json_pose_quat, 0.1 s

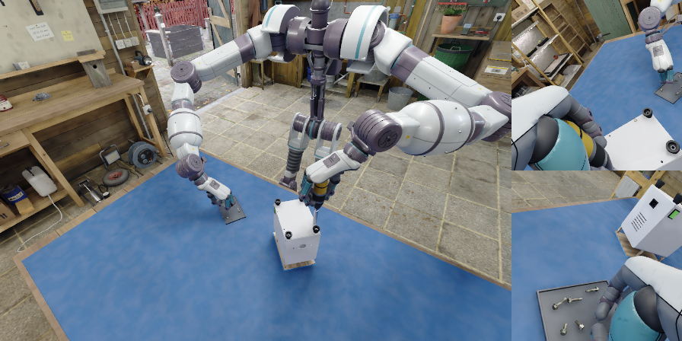R 616 -115 29, 1 -4 -100, -25 97 -4, 0, tips 24 45 133, 27 73 135, 9 55 93. L 585 308 311, 1 0 -100, -76 65 -1, 27, tips 22 -33 153, 33 -78 154, 9 -81 154. Base. Camera 1087 480 843, -60 -49 -64, -60 80 -5
{"right": {"position": [0.616, -0.115, 0.029], "rotation": [0.005, -0.127, 0.992, -0.019], "gripper": 0.000, "thumb": [0.024, 0.045, 0.133], "index": [0.027, 0.073, 0.135], "middle": [0.009, 0.055, 0.093]}, "left": {"position": [0.585, 0.308, 0.311], "rotation": [0.005, -0.417, 0.909, -0.002], "gripper": 0.027, "thumb": [0.022, -0.033, 0.153], "index": [0.033, -0.078, 0.154], "middle": [0.009, -0.081, 0.154]}, "base": [0.000, 0.000, 0.000]}

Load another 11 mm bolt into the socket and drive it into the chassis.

{"right": {"gripper": 0.001, "middle": [0.009, 0.055, 0.092]}, "left": {"position": [0.585, 0.308, 0.308], "gripper": 0.011, "thumb": [0.025, -0.064, 0.143], "index": [0.031, -0.064, 0.150], "middle": [0.008, -0.065, 0.148]}}
